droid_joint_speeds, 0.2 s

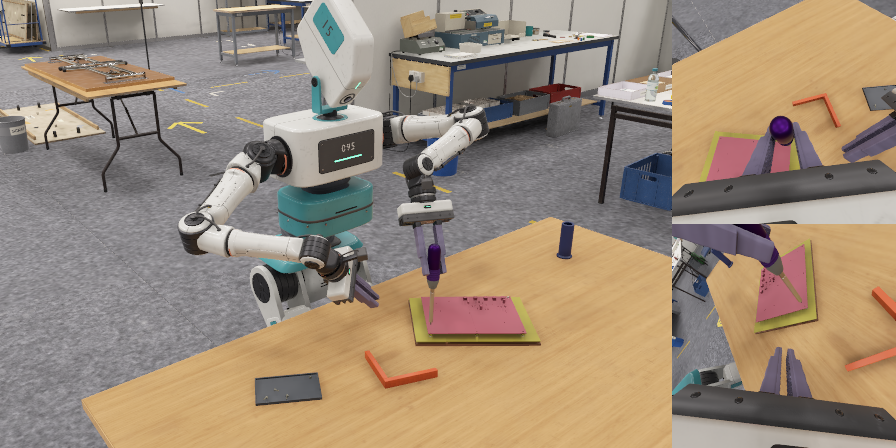R joints 54 61 -61 99 -69 68 -7, 447 -173 112, -2 68 -73, 55 -60 -58, 9. L joints 104 12 -103 93 -107 60 -118, 555 -71 204, 50 -26 -83, -46 -89 0, 32. Torso joints 333. Base. Camera 1537 -1152 925, -72 57 -38, 63 78 -2

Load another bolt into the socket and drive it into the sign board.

[0.32, 0.22, -0.34, -0.08, -0.02, 0.08, 1.15, 0.92, 0.00, -0.03, -0.19, 0.02, -0.08, -0.18, 0.10, 1.00, -0.005, 0.000, 0.000, 0.00]
